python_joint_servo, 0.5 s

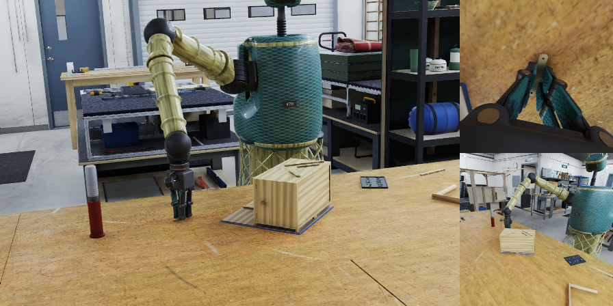R joints 124 36 10 90 -45 -40 -122, 775 -475 25, 0 0 -100, -71 -70 0, 12. Torso joints 611. Base. Camera 2546 -441 626, -97 7 -22, 8 100 -5
arm.servo_j([2.158, 0.624, 0.175, 1.563, -0.788, -0.705, -2.137])
arm.gripper.move(0.012)
torso.move(0.611)
base.move(0.000, 0.000, 0.000)

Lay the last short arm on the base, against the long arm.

arm.servo_j([2.219, 0.580, 0.140, 1.600, -0.736, -0.716, -1.986])
arm.gripper.move(0.000)
